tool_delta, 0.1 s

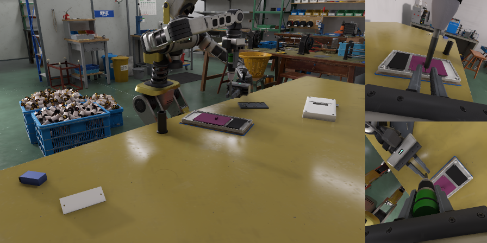R 227 242 1361, 0 100 0, 47 -1 -88, 37. L 231 394 1368, -53 17 -83, -84 0 54, 18. Base. Camera 490, 0 36 93, 100 0 0

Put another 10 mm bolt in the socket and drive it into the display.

R500500487500500500490 L500501486
